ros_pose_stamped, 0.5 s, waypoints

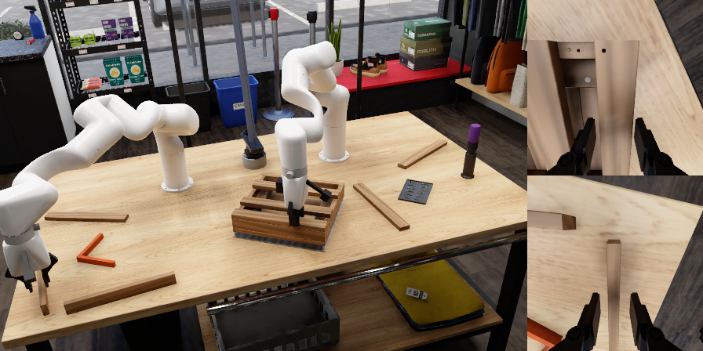R 582 -768 74, 1 0 -100, 19 -98 0, 35. L 575 -5 111, 0 1 -100, 83 -56 0, 45. Camera 1753 -376 946, -85 20 -49, 26 96 -6
right_pose: {position: {x: 0.5816, y: -0.7676, z: 0.0744}, orientation: {x: -0.995, y: -0.096, z: -0.004, w: 0.001}}
right_gripper: {position: 0.0346}
left_pose: {position: {x: 0.5751, y: -0.0052, z: 0.1112}, orientation: {x: -0.884, y: -0.467, z: -0.004, w: 0.004}}
left_gripper: {position: 0.0452}

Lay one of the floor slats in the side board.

right_pose: {position: {x: 0.5764, y: -0.7663, z: 0.0474}, orientation: {x: -0.996, y: -0.091, z: -0.003, w: 0.001}}
right_gripper: {position: 0.0256}
left_pose: {position: {x: 0.5757, y: -0.0073, z: 0.1739}, orientation: {x: -0.884, y: -0.467, z: -0.005, w: 0.004}}
